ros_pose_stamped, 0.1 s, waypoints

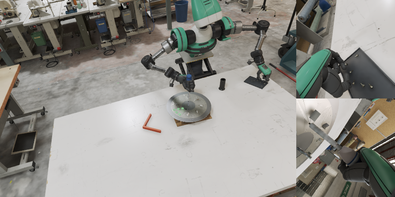R 594 -315 180, 99 -9 -8, 8 99 -14, 0, tips 35 64 103, 20 37 69, 5 36 69, -10 31 65, -21 30 63. L 527 303 12, 0 0 -100, -95 -32 1, 2, tips 18 -35 106, 19 -60 108, 6 -43 74, -10 -40 66, -21 -39 60. Base. Camera 1561 -770 1064, -75 12 -66, 26 96 -13
right_pose: {position: {x: 0.5942, y: -0.3155, z: 0.1801}, orientation: {x: -0.017, y: 0.734, z: -0.078, w: 0.674}}
right_gripper: {position: 0.0000}
right_thumb: {thumb_x: 0.0353, thumb_y: 0.0639, thumb_z: 0.1025}
right_index: {index_x: 0.0202, index_y: 0.0372, index_z: 0.0687}
right_middle: {middle_x: 0.0055, middle_y: 0.0358, middle_z: 0.0686}
right_ring: {ring_x: -0.0096, ring_y: 0.0315, ring_z: 0.0647}
right_little: {little_x: -0.0212, little_y: 0.0300, little_z: 0.0627}
left_pose: {position: {x: 0.5271, y: 0.3026, z: 0.0124}, orientation: {x: 0.814, y: -0.581, z: 0.000, w: 0.003}}
left_gripper: {position: 0.0018}
left_thumb: {thumb_x: 0.0177, thumb_y: -0.0346, thumb_z: 0.1061}
left_index: {index_x: 0.0185, index_y: -0.0597, index_z: 0.1077}
left_middle: {middle_x: 0.0061, middle_y: -0.0432, middle_z: 0.0744}
left_ring: {ring_x: -0.0098, ring_y: -0.0404, ring_z: 0.0661}
left_little: {little_x: -0.0215, little_y: -0.0392, little_z: 0.0598}
base: {forward: 0.0000, left: 0.0000, turn_left: 0.000}

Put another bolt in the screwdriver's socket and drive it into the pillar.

right_pose: {position: {x: 0.5937, y: -0.3174, z: 0.1821}, orientation: {x: -0.015, y: 0.736, z: -0.076, w: 0.672}}
right_thumb: {thumb_x: 0.0342, thumb_y: 0.0659, thumb_z: 0.1017}
right_index: {index_x: 0.0209, index_y: 0.0441, index_z: 0.0571}
right_middle: {middle_x: 0.0049, middle_y: 0.0436, middle_z: 0.0577}
right_ring: {ring_x: -0.0109, ring_y: 0.0406, ring_z: 0.0527}
right_little: {little_x: -0.0214, little_y: 0.0394, little_z: 0.0476}
left_pose: {position: {x: 0.5273, y: 0.3020, z: 0.0123}, orientation: {x: 0.812, y: -0.583, z: -0.001, w: 0.003}}
left_gripper: {position: 0.0023}
left_thumb: {thumb_x: 0.0178, thumb_y: -0.0338, thumb_z: 0.1062}
left_index: {index_x: 0.0181, index_y: -0.0598, index_z: 0.1080}
left_middle: {middle_x: 0.0057, middle_y: -0.0435, middle_z: 0.0737}
left_ring: {ring_x: -0.0100, ring_y: -0.0407, ring_z: 0.0650}
left_little: {little_x: -0.0214, little_y: -0.0392, little_z: 0.0599}
base: {forward: -0.0006, left: -0.0004, turn_left: 0.000}
